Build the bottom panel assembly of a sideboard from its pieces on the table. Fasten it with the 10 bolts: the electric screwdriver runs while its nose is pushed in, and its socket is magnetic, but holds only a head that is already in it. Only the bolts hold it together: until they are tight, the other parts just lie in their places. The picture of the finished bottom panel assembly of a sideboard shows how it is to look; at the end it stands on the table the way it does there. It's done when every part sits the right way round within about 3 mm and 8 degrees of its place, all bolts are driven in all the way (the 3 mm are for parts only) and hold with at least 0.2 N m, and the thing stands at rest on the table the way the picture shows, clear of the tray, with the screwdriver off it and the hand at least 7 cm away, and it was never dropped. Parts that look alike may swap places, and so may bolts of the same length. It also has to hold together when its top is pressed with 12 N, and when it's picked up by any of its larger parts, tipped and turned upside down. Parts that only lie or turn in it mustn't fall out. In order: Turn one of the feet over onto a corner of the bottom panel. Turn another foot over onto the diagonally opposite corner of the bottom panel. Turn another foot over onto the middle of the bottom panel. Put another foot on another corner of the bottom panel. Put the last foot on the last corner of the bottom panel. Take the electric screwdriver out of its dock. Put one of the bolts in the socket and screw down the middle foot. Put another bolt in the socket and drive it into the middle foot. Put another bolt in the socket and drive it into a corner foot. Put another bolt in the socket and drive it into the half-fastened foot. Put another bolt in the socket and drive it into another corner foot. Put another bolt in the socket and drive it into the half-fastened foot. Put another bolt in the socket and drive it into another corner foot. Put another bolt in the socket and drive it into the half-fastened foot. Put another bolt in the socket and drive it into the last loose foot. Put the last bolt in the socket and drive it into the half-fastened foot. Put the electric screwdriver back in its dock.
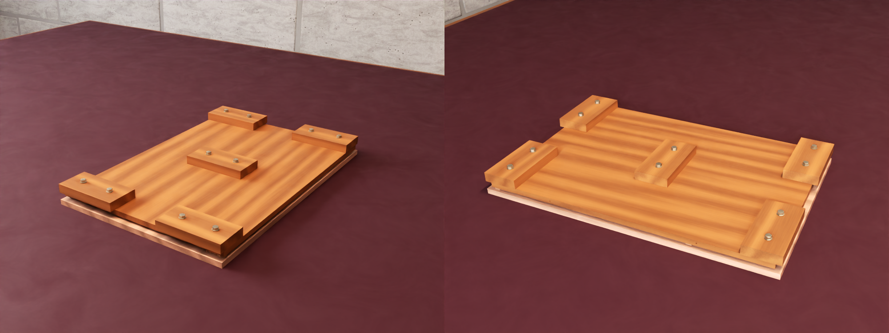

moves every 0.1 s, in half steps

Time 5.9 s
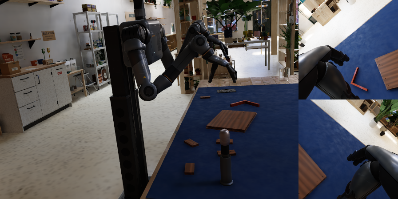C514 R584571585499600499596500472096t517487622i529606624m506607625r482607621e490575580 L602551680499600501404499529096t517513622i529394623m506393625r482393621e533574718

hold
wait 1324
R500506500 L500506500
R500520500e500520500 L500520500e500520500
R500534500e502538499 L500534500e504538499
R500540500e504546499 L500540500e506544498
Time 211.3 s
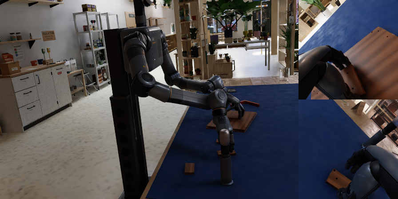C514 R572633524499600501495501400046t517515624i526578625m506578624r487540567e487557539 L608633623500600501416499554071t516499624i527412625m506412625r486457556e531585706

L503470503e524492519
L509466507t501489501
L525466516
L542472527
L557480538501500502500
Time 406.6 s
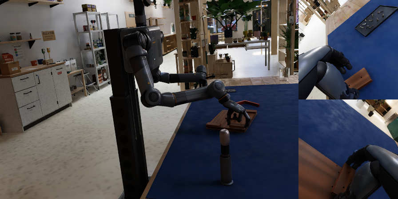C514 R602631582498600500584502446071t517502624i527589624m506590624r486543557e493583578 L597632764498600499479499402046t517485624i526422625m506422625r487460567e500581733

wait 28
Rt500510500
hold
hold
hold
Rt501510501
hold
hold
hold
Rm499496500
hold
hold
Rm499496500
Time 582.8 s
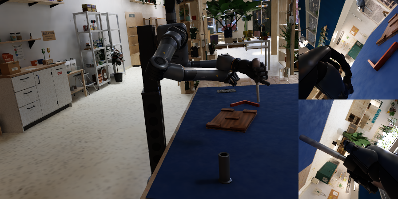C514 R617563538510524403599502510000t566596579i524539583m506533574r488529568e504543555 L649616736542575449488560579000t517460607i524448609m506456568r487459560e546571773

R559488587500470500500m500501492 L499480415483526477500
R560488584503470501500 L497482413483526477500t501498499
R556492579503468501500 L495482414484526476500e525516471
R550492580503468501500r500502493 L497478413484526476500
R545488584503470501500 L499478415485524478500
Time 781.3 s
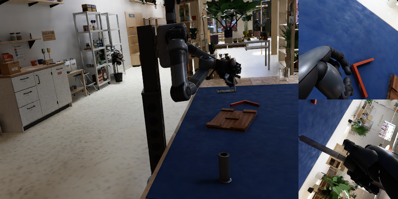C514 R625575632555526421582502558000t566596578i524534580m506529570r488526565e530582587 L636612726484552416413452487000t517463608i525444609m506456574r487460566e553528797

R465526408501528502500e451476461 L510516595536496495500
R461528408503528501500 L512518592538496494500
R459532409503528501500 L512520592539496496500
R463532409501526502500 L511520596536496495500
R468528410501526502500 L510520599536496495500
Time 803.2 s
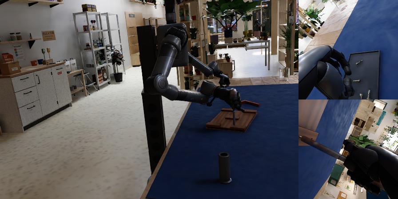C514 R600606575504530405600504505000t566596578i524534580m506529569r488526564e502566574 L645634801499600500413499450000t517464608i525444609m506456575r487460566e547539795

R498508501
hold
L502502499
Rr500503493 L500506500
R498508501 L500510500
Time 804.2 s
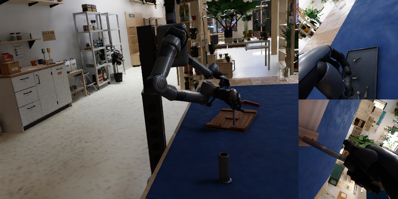C514 R600607575504530405600504506000t566596578i524534580m506529569r488526564e501567576 L644638801499600500413499451000t517464608i525444609m506456575r487460566e547542794

L501510497
L502510499500502500500
L501510502
L500510500
L502510499
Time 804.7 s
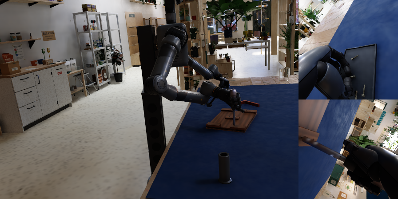C514 R600607575504530405600504506000t566596578i524534580m506529569r488526564e501567576 L644641801499600500412499452000t517464608i525444609m506456575r487460566e547544793

R498508501 L502508499
L502508499
L502506499
L500500500
L502500499
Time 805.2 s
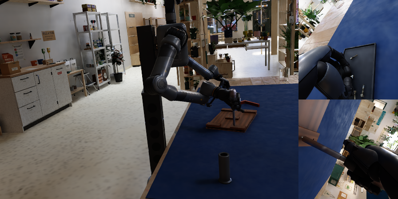C514 R600607575504530405600504506000t566596578i524534580m506529569r488526564e501567576 L644641801499600500413499452000t517463607i525444609m506456575r487460566e547545792

hold
hold
hold
hold
hold
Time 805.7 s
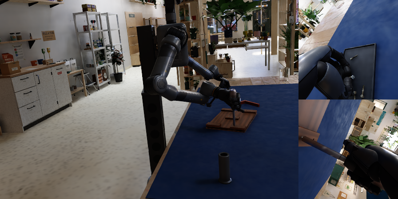C514 R600607575504530405600504506000t566596578i524534580m506529569r488526564e501567576 L645641801499600500413499452000t517463607i525444609m506456575r487460566e547545792

R500508500
hold
Lt500496500i499504500
Lt500495500i499505500
hold
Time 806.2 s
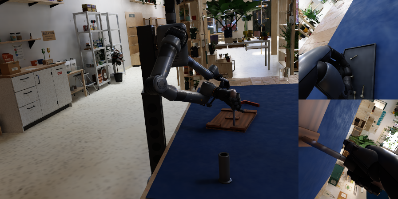C514 R600607575504530405600504506000t566596578i524534580m506529569r488526564e501567576 L645641801499600500413499452000t517460608i524447609m506456575r487460566e547545792

R500508500 Lt500500499i500501499
L500502500t501498499i500503498m500500499r500500499
Lt501496498i500504497m500500497r500500497
hold
L502502499t501497499m500500497r500500497
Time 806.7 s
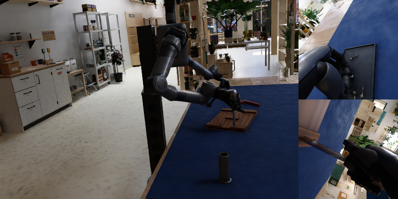C514 R600608575504530405600504506000t566596578i524534579m506529569r488526564e501567576 L645641801499600500413499452000t517459607i524448609m506456572r487459564e547545792

Lt501498499m500500497r500500497
R500508500 Li500503498m500500497
L500502500m500500497r500499498
hold
hold
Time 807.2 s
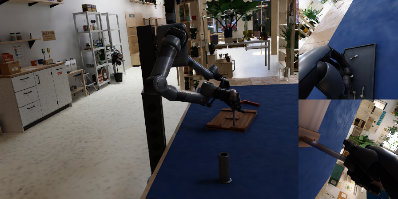C514 R600608575504530405600504506000t566596578i524534579m506529569r488526564e501567576 L645642801499600500413499452000t517459607i524448609m506456568r487459561e547545792

hold
hold
hold
R498508501
hold
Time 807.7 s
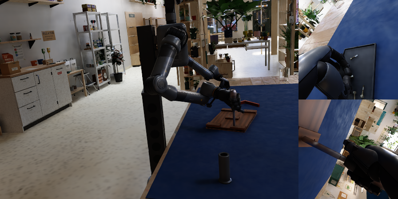C514 R600608575504530405600504506000t566596578i524534579m506529569r488526564e501567576 L645642801499600500413499452000t517459607i524448609m506456568r487458560e547545792

hold
Le467554474
R500508500
hold
Rm500503492
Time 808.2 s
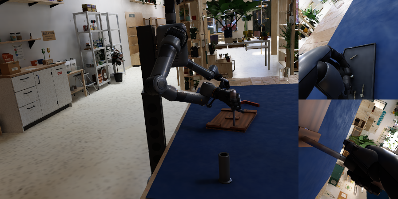C514 R600608575504530405600504506000t566596578i524534579m506529569r488526564e501567576 L645642801499600500412499452000t517459607i524448608m506456568r487458560e543552789

hold
hold
R500508500
hold
hold
hold
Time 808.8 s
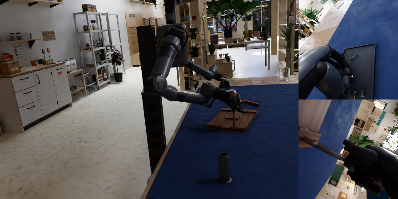C514 R600608575504530405600504506000t566596578i524534579m506529569r488526564e501567576 L645642801499600500413499452000t517459606i524448608m506456568r487458560e543552789

hold
hold
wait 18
R501506502 L500500500i500504498
L500496500
R501504502 L502488499
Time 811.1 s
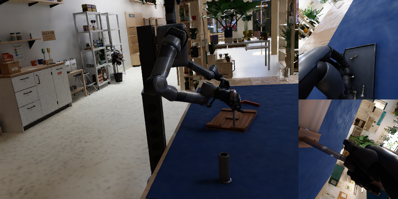C514 R600608575504530405600504506000t566596578i524534579m506529569r488526564e501567576 L645641801499600500412499452000t517459607i524448609m506456568r487458560e543552789

R501500502 L502482499
R502498506496500501500 L502476499
R505498509494500507500 L499472498
R512498515488500513500 L500476500
R519500521483500517500 L502486499
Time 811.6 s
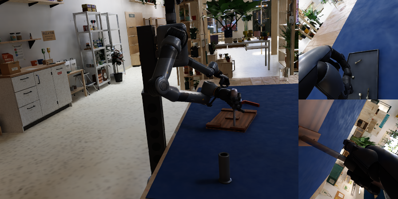C514 R602606577503523403599511505000t566596578i524534579m506529569r488526564e504569577 L645635801499600501413499452000t517459607i524449609m506456568r487458560e542547792

R521500522482500520500
R523502521481500522500 L500500500
R523504521481500522500 L500500500
R521504522480502520500r500503493
R518504519484502519500m500503492
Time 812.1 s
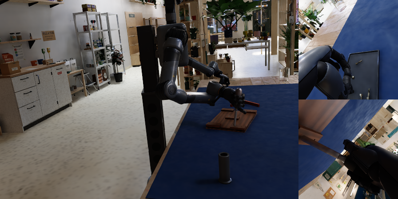C514 R608606583499505400595530501000t566596578i524534579m506529569r488525563e513577583 L645634801499600500413499452000t517459607i524449609m506456568r487458560e542547792

R515504516487500516500i500500492
R509500512
R502496506497500503500
R499490503
R499488503
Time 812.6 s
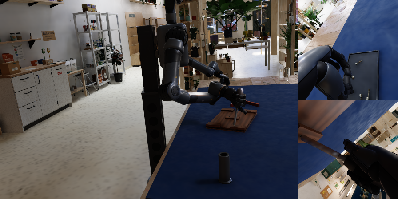C514 R609604585499500400593536499000t566596578i524534579m506529569r488525563e517579585 L645634801499600500413499452000t517459607i524449609m506456568r487458560e542547792

R500490500
R499494498
R499496498
R500498500
Lt502498500
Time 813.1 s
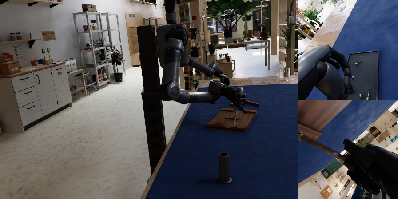C514 R609603585499500400593536499000t566596578i524534579m506529568r488525563e517579585 L645634801499600500413499452000t517459607i524449609m506456568r487458560e542547792

hold
hold
hold
hold
Li500504497
hold
hold
hold
hold
hold
hold
Lt501498499
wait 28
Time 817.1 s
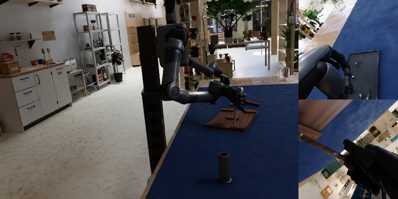C514 R609603585499500400593536499000t566596578i524534579m506529568r488525563e517579585 L645634801499600500413499452000t517459607i524449609m506456568r487458560e542547792

Lt500498499
hold
hold
hold
Lt501498500
hold
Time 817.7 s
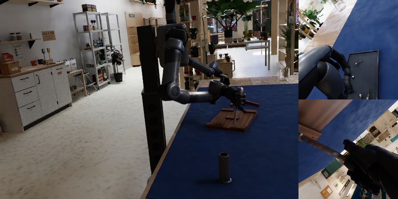C514 R609603585499500400593536499000t566596578i524534579m506529568r488525563e517579585 L645634801499600500413499452000t517459607i524449609m506456568r487458560e542547792

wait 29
R500498500
R500492500 L499496492496500501500
R501484504502498499500 L497488480493502503500
R505474513504496499500 L494478462487504505500
R510464526506492498500 L493466443481506507500
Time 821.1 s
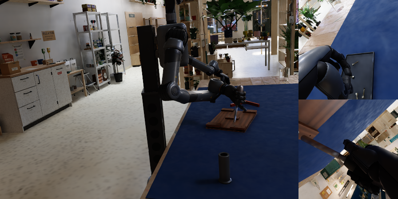C514 R610601586501501400593536501000t566596578i524534579m506529568r488525563e517579584 L644632796497600495412495453000t517459607i524449609m506456568r487458560e542544793

R518456542507486497500 L491458426476508509500
R524454557509480496500 L489456416473510513500
R529456570511474496500e520504501 L490456412471510513500e519444516
R533460580513470495500 L490454412470510511500
R533462586516466496500 L490454412470510511500
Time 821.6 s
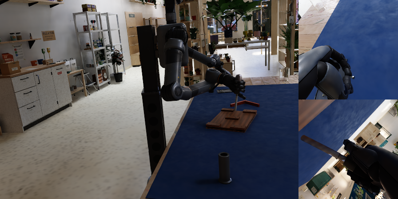C514 R617590602521509403592532523000t566596578i524534579m506528568r488525563e521580586 L642620774486595472410476464000t517459607i524449609m506456568r487458560e545531797

R533464586516466496500 L491456414471510513500
R534464588515468494500 L488460413469510514500
R536466589517468494500 L487464409468512512500
R534468588517466494500 L488470408468512512500
R528466586515466494500e535506508 L490474407466510513500
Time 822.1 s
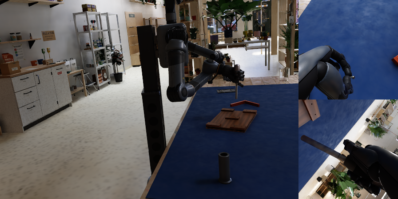C514 R627581626550520416582522553000t566596578i524534579m506528568r488525563e528583590 L638610749472582449411459482000t517459607i524449609m506456568r487458560e549527798

R528464586516466496500 L491478405466510513500
R530464583516466496500 L493482402466512513500
R530468583516466496500 L492486400469512514500
R528472584515468494500 L489490399469510514500
R525480572513474495500 L490494401466510513500
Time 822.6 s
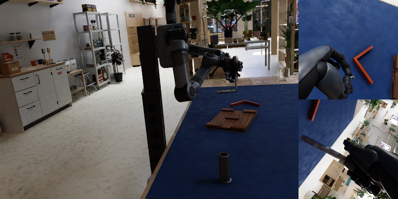C514 R635572650573527437563510577000t566596578i524534579m506528568r488525563e538585595 L636605722458559431416446505000t517459607i524449609m506456568r487458560e555539794

R523488555512478498500 L489498404466510513500
R516500537508484499500m500503492 L488502402468510512500
R510508520506490500500 L487508400468510512500
R505514509 L485514399468510512500
R503516503 L484518401468510512500
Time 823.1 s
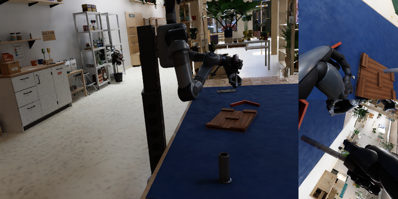C514 R639573659580529448553504585000t566596578i524534579m506528568r488525563e542585596 L632606695445531422424442531000t517459607i524449609m506456568r487458560e561557783

R501512502500498500500 L484520401468510512500
L483520399468510512500
R500502500 L484518408472508511500
L487514421476508509500
L492508445483506506500
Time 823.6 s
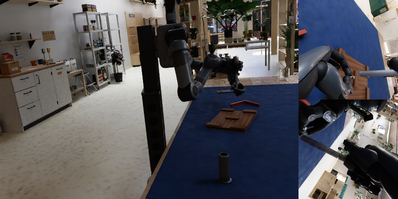C514 R639575660581529449552504585000t566596578i524534579m506528568r488525563e542585595 L628610670436503423434447553000t517459607i524449609m506456568r487458560e567572766

L495504470491502504500
R498498501 L498502488
hold
hold
hold
hold
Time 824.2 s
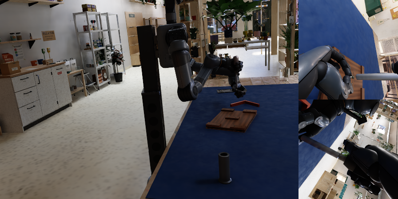C514 R639575660581529449552504585000t566596578i524534579m506528568r488525563e542585595 L628610666435498424435448556000t517459607i524449609m506456568r487458560e568573763

hold
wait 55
R498500501498500501500
R496502500497498499500
R494504500497498497500
R494504500497498497500
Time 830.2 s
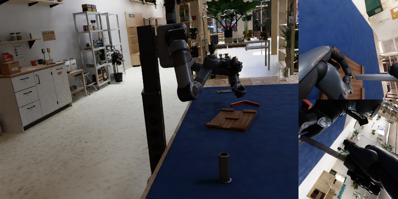C514 R639575660582526449551505586000t566596578i524534579m506528568r488525563e541585594 L628610666435498424435448556000t517459607i524449609m506456568r487458560e568573763

R494504500497498497500 Lt500498499
R496504500
R498504501
R500504500
R500502500500498500500
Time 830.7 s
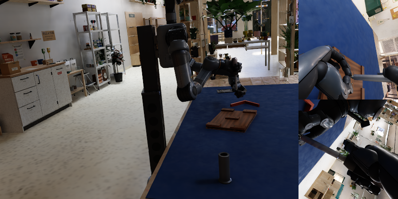C514 R638576660583525450551506586000t566596578i524534579m506528568r488525563e540584593 L628610666435498424435448556000t517459607i524449609m506456568r487458560e568573763

R499502503500494500500
R500500504501490502500 Lt501498500
R500500504501488502500
R499500503500488500500
hold
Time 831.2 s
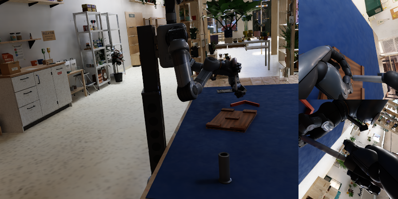C514 R638577661587524457543506590000t566596578i524534579m506528568r488525563e541583589 L628610666435498424435448556000t517459607i524449609m506456568r487458560e568573763

R499498498501502502500
R500498494501512502500
R499498492500520500500
R498500494500522500500
R497500499502520499500
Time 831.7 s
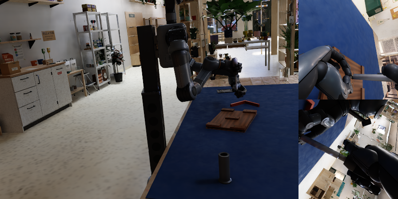C514 R638577659580525446555506583000t566596578i523534579m506528568r488525563e540585594 L628610666435498424435448556000t516459607i524449609m506456568r487458560e568573763

R496500501502512499500
hold
R499500503501496502500
R501500502501490502500
R501500502500490500500
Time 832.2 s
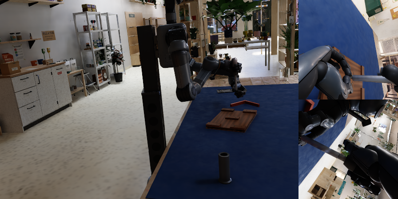C514 R638577660581525447554506584000t566596578i523534579m506528568r488525563e540585596 L628610666435498424435448556000t516459607i524449609m506456568r487458560e568573763

R503500501500490500500
R503498501500492500500
Rm500503492
R500496500
R500494500
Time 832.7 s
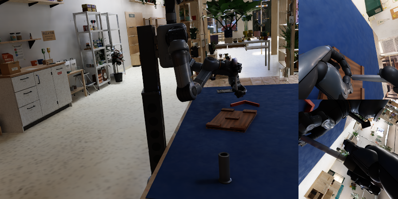C514 R638577660583525450550506586000t566596578i523534579m506528568r488525563e540584593 L628610666435498424435448556000t517459607i524449609m506456568r487458560e568573763

hold
hold
hold
hold
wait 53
Lt502498499
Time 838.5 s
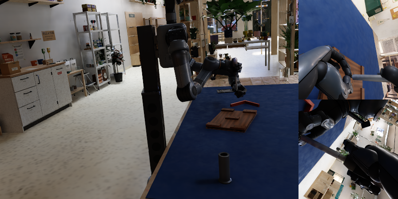C514 R638577660583524450550506586000t566596578i523534579m506528568r488525563e540584593 L628610666435498424435448556000t517459607i524449609m506456568r487458560e568573763

hold
hold
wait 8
Lt501498499
hold
hold
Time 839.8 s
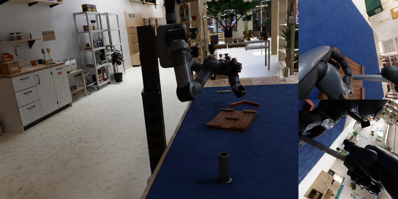C514 R638577660583524450550506586000t566596578i523534579m506528568r488525563e540584593 L628610666435498424435448556000t517459607i524449609m506456568r487458560e568573763

hold
hold
hold
hold
hold
hold
hold
hold
hold
hold
hold
hold
hold
hold
hold
hold
hold
hold
hold
hold
hold
hold
hold
hold
hold
hold
hold
hold
Lt500498500
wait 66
Lt501498500
hold
hold
hold
hold
hold
hold
hold
hold
hold
hold
hold
hold
hold
hold
hold
hold
hold
hold
hold
Li500503498
Lt500499500i500501499
Lt500501500i500499500
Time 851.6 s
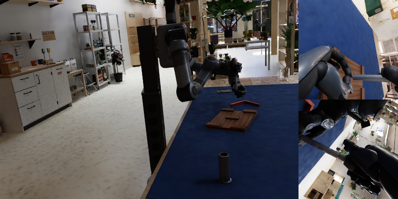C514 R638577660583524450550506586000t566596578i523534579m506528568r488525563e540584593 L628610666435498424435448556000t517459607i524448609m506456568r487458560e568573763

Lt500502500i500499500
Lt500503500i500498500
Lt500503500i500497500
Lt500506500i501493500m500500501r500500501
Lt500506500i501491500m500500504r500501503
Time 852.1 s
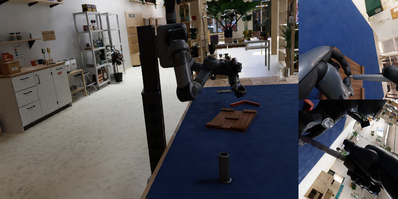C514 R638577660583525450550506586000t566596578i523534579m506528568r488525563e540584593 L628610666435498424435448556000t517464607i525443609m506456568r487459561e568573763

Lt500505500i500494500m500500505r500501505
Lm500500505
R498498501 Lr500500503
Lm500500502
hold
Lm500500501
hold
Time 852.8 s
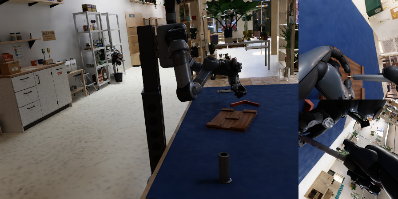C514 R638576660583525450550506586000t566596578i523534579m506528568r488525563e540585593 L628610666435498424435448556004t517468607i525438609m506456574r487459566e568573763

hold
hold
R500496500
R498492501 L501500502
R497482499 L502500506
R494476496 L507502512t501498500i500503500
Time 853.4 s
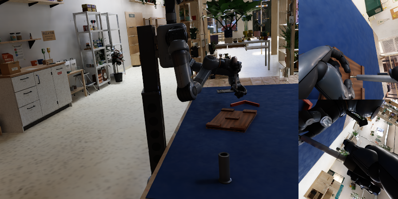C514 R638575660583525450550506586000t566596578i523534579m506528568r488525563e541585594 L628610666435498424435448556004t517468607i525438609m506456575r487459566e568573763

R492476486501504502500e502498495 L514502531503502497500t501496500i500505500
R491484471501508502500 L520502552508502493500
R487494449501512502500 L525504572512504487500t501496499i500504498m500500499e510472532
R481504432501516502500 L527506586517504483500t502488494i499511493m500500497r500500497
R477514417501520502500 L521506595520506480500t503482490i499516489
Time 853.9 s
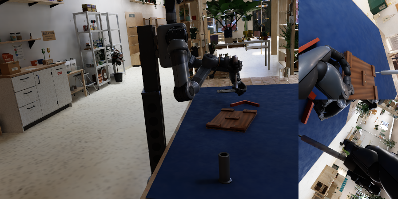C514 R634572647577526442559506581000t566596578i523534579m506528568r488525563e536583589 L634612684434514426431449552000t518459605i524448605m506456573r487459565e570568769

R477524406503522501500 L512510598523506476500t502486493i499512493m500500497r500500497
R477526402503524501500 L507510602524506474500t499505503i500496503m500500503r500500503
R477522402500524500500 L505506603524508474500i500496503m500500503
R473522401501524502500e448468460 L507510602523508476500
R471524402501524502500 L510512599523506476500r500500501
